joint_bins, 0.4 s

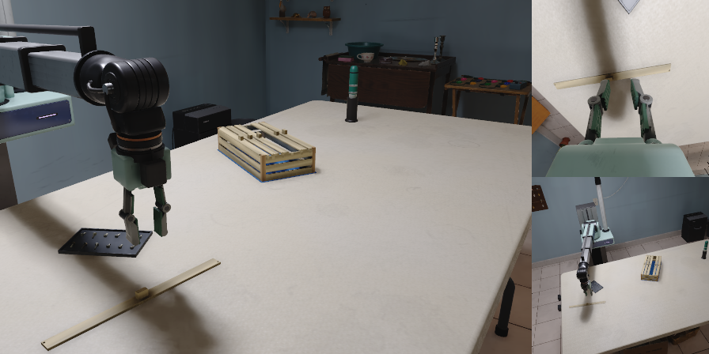R joints 11 91 186 186 0 -95 5, 852 -158 103, -5 2 -100, 28 96 0, 34. Torso joints 580. Base. Camera 1404 -630 449, -53 77 -35, 82 57 -1

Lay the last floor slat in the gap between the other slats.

133 124 130 130 127 139 105 91 128 128 128 128
